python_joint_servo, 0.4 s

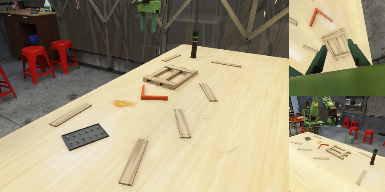R joints 4 41 90 0 51 -10, 921 -57 300, -2 0 -100, -11 99 0, 62. Torso joints 688. Base. Camera 185 -918 506, 57 69 -45, 77 -64 0
arm.servo_j([0.066, 0.708, 1.565, -0.003, 0.882, -0.176])
arm.gripper.move(0.062)
torso.move(0.688)
base.move(0.000, 0.000, 0.000)

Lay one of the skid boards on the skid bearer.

arm.servo_j([0.127, 0.818, 1.471, 0.000, 0.883, -0.514])
